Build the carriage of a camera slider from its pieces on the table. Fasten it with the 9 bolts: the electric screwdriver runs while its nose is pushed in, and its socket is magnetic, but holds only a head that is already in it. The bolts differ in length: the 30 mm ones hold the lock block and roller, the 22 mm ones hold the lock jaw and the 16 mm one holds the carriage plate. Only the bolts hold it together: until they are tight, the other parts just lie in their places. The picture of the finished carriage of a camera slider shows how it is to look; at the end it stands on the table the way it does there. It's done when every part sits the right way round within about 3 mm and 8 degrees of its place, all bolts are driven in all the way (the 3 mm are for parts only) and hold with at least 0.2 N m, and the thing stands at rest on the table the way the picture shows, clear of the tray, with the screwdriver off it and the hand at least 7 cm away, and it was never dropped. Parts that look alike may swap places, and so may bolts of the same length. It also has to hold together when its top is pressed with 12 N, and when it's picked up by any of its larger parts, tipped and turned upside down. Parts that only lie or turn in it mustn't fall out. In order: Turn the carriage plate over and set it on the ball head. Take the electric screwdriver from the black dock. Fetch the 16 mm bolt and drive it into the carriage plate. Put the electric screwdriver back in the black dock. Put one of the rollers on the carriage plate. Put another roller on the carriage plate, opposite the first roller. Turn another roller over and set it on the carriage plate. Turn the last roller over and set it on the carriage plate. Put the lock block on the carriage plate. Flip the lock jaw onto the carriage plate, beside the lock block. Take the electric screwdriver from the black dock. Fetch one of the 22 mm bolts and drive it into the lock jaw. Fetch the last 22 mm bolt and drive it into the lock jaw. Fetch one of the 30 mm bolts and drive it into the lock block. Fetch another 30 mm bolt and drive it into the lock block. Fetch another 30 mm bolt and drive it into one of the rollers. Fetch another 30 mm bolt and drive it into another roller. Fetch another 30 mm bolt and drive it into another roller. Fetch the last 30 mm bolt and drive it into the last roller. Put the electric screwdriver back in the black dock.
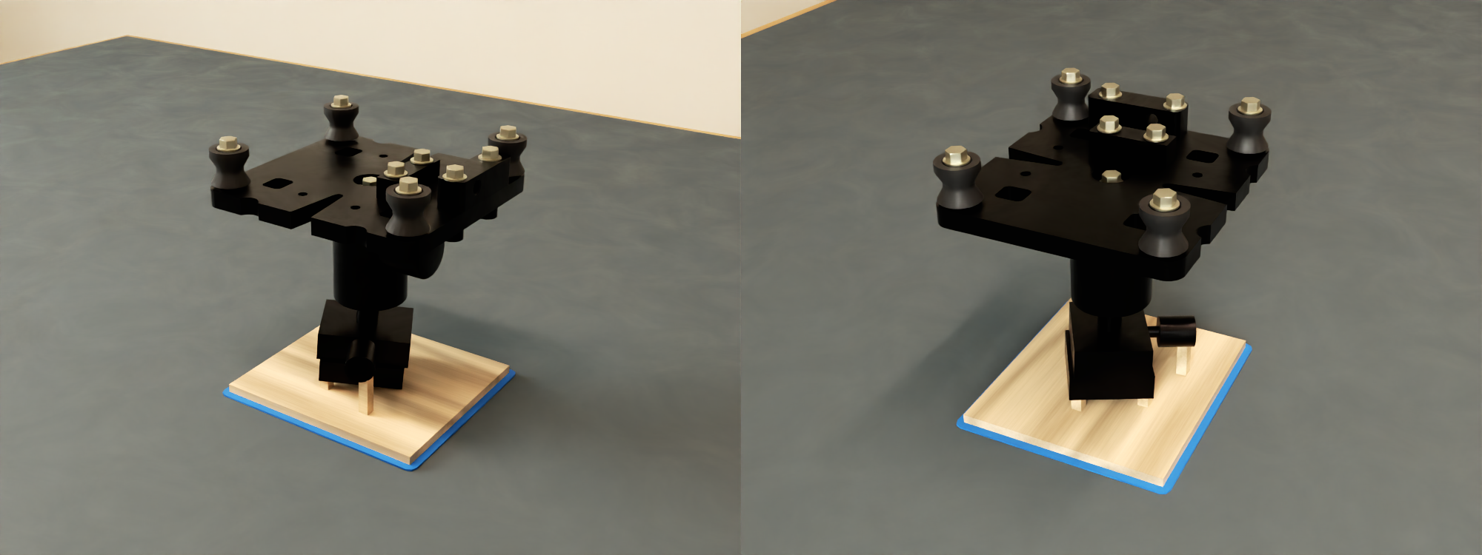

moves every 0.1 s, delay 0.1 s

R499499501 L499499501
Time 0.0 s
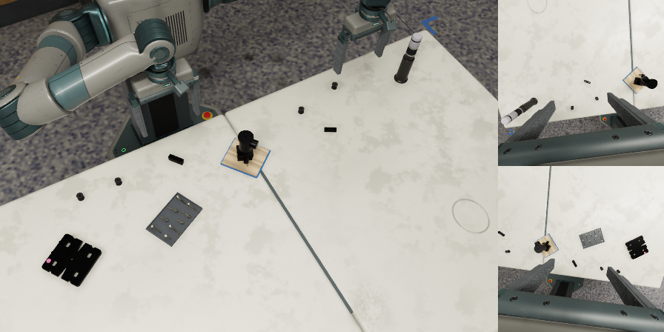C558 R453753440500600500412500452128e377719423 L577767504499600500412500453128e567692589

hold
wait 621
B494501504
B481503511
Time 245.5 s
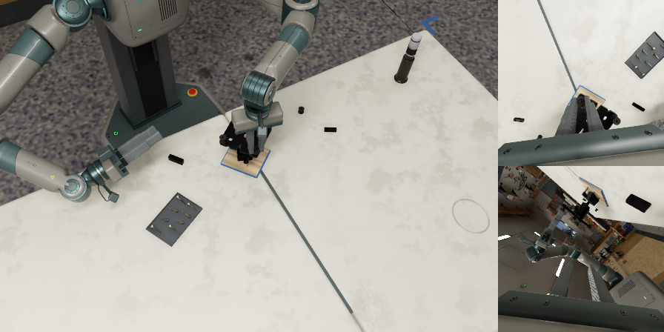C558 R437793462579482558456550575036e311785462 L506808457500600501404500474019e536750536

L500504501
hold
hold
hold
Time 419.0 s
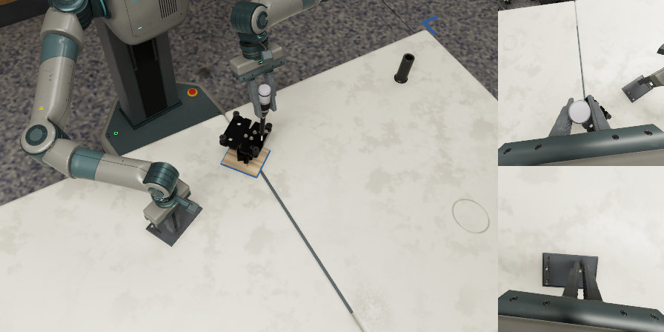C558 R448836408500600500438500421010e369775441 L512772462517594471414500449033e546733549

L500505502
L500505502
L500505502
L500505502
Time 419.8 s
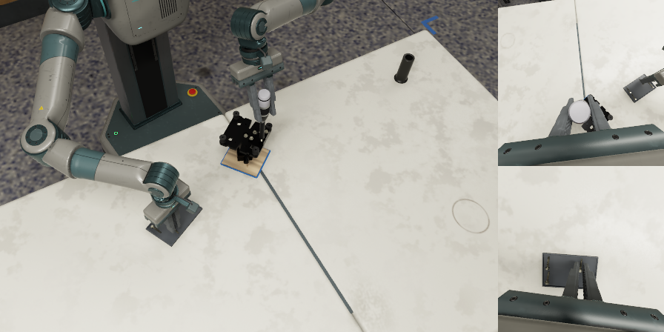C558 R448836408500600500438500421010e369775441 L512777463517594471414500449033e547736550

L500505502
hold
L500501501
hold
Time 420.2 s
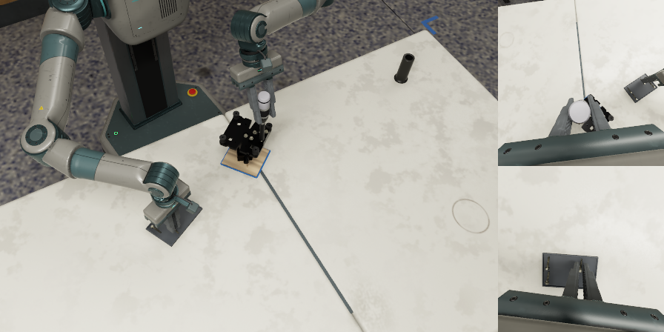C558 R448836409500600500438500421010e369775441 L512778463517594471414500449033e547737550

hold
hold
hold
L500502502e500499500
R500500501
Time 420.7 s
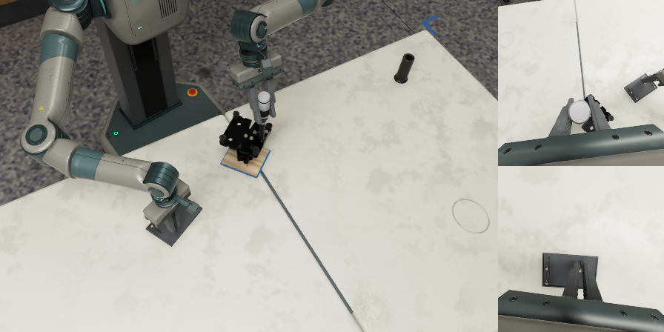C558 R448836408500600500438500421010e369775441 L512778463517594471414500449033e547737550

R500503502 L500503502
R499507502500501500500
R499510502
R500511501 L500503501
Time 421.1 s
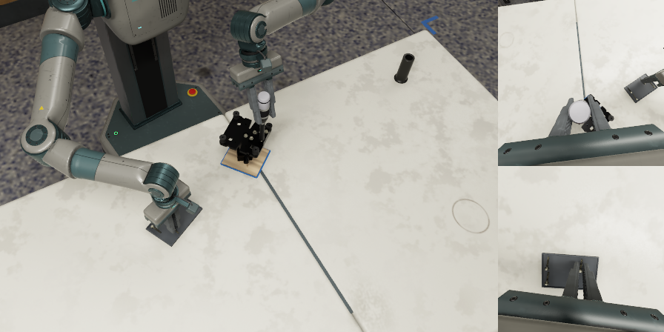C558 R448838409500600500438500422010e369776441 L512778463517594471414500449033e547736550

R500509501
R501506501 L500503501
L500503502
hold
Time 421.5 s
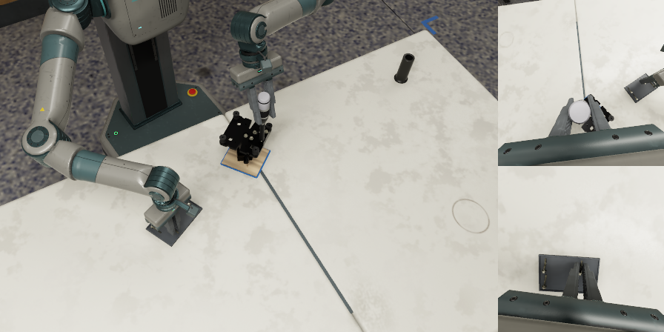C558 R448841409500600500437500422010e369778442 L512779463517594471414500449033e547736550

R500499502500500500490 L500503502
hold
L500503501
hold
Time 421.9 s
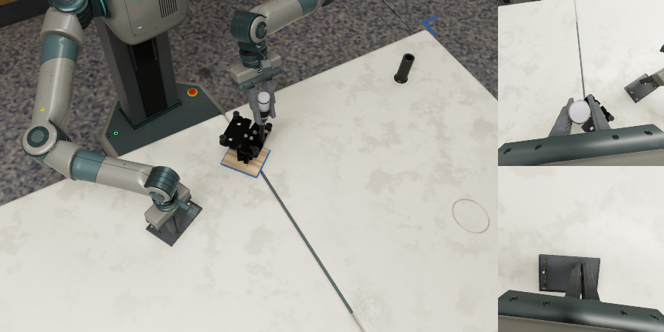C558 R448841409500600500437500422004e369778442 L512779463517594471414500449033e548737550

L500503501
hold
L500503501
hold
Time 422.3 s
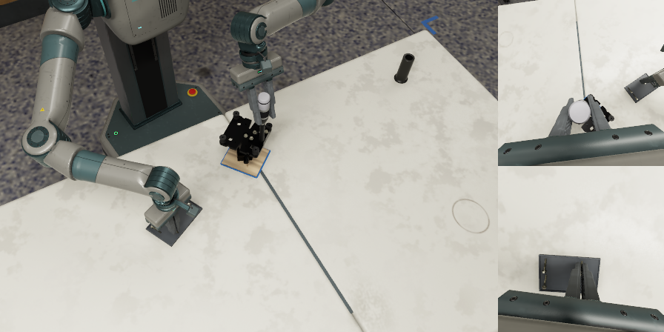C558 R448841409500600500437500422004e369778442 L512779463517594471414500449033e547737550

L500503501
hold
hold
L500503502
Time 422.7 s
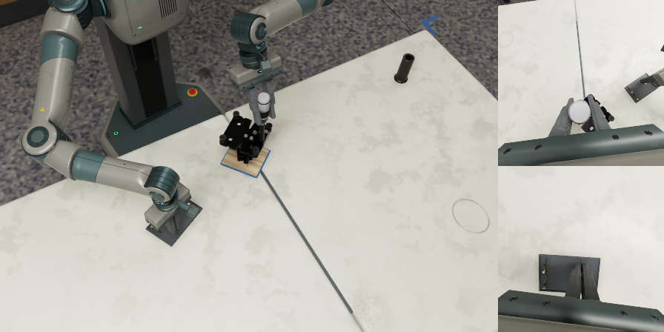C558 R448841409500600500437500422004e369778442 L512779463517594471414500449033e547737550

R501495501
R501488501 L500503502
R502477502500502499500 L500503501
R504467504502506498500
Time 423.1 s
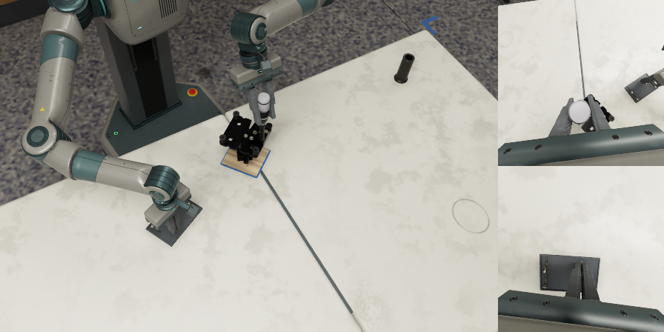C558 R448836409501600500437501423004e369776441 L512780463517594471414500449033e548737550

R510463510505516496500 L500503501
R520465517510529493500
R529468524515540491500 L500503501
R536472527518547490500 L500503501
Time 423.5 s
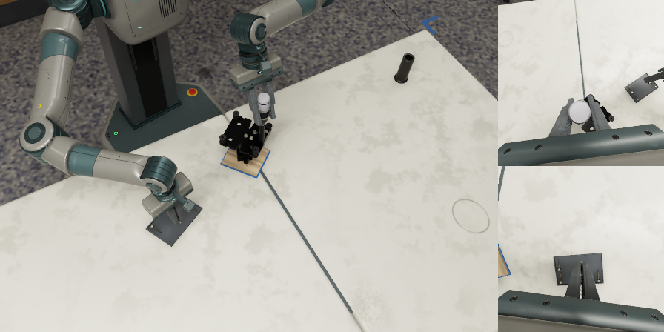C558 R453826414509599509418512444004e370773441 L512780463517594471414500449033e548737550

R538473528520548490500 L500503501
R538474529522548492500
R537473529525547493500 L500503501
R537473528528546495500
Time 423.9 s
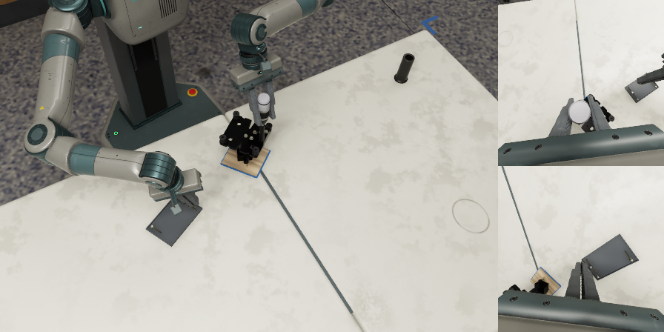C558 R466817423527593523404528502004e372775441 L512780463517594471414500449033e548737550

R537474527530545497500
R536474526532544498500 L500503501
R536473526533542499500
R536472526532539500500
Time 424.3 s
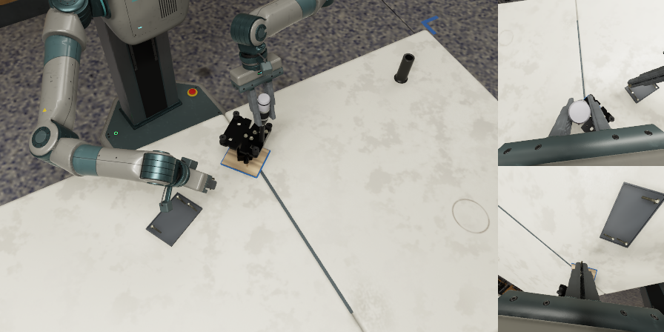C558 R478808432545582536421518558004e374778442 L512780463517594471414500449033e547737550

R533473523527531500500
R526476518517519500500 L500503502
R517482511
R509489506 L500504501
